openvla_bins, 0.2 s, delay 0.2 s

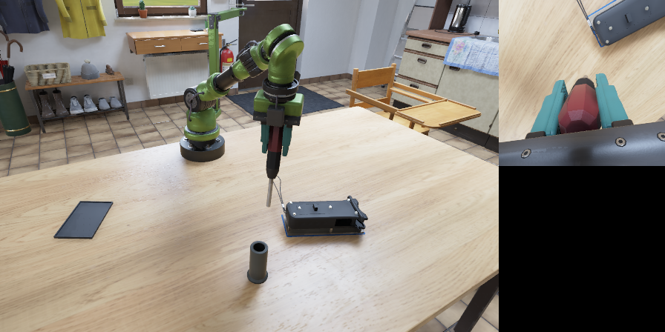R 58 -42 696, -1 80 60, 97 15 -17, 34. Camera 584, 3 -86 -52

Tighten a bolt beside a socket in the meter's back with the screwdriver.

134 127 130 130 172 153 1
